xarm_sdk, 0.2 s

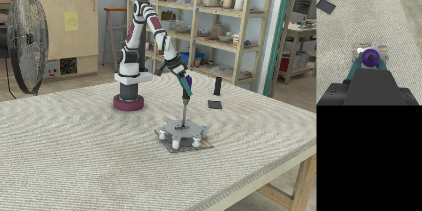R 449 -1 984, 17 47 -87, 94 -34 0, 34. Camera 1332 -920 1419, -70 60 -37, 63 77 6
arm.set_servo_cartesian([448.6, -0.8, 984.3, 179.9, -30.0, 70.0])
arm.set_gripper_position(365)

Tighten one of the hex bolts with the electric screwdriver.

arm.set_servo_cartesian([448.4, -0.8, 979.7, 179.9, -30.2, 70.0])
arm.set_gripper_position(210)
